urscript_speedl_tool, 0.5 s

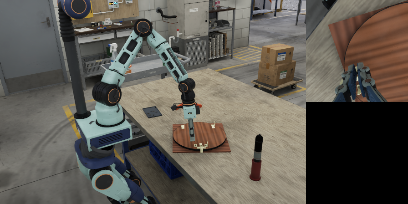R 157 809 1310, 8 99 -11, 7 10 99, 6. Base. Camera 1635, -3 41 91, 100 6 0

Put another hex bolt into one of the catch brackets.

speedl(in_tool([-0.007, 0.003, 0.036, 0.00, 0.00, 0.00]), a=5)
rq_move(254)
set_base([0.000, 0.000, 0.000])
